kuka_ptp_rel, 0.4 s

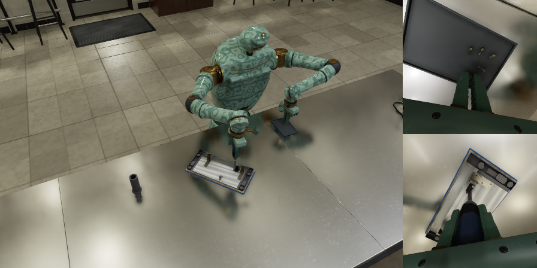R joints 115 44 -81 69 139 -132 -8, 640 -342 154, -1 1 -100, 99 -14 -2, 30. L joints 117 37 -106 128 -119 92 -21, 428 128 17, -1 1 -100, -99 -11 1, 7. Torso joints 146. Base. Camera 1472 -873 1192, -67 29 -68, 41 91 -2

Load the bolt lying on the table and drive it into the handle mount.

R: PTP_REL {A1 -0.59, A2 0.10, A3 0.21, A4 0.17, A5 -0.65, A6 0.54, A7 -0.35}
R: GRIP(0.0)
L: PTP_REL {A1 0.02, A2 -0.28, A3 0.10, A4 -0.50, A5 0.19, A6 0.04, A7 -0.26}
L: GRIP(15.4)
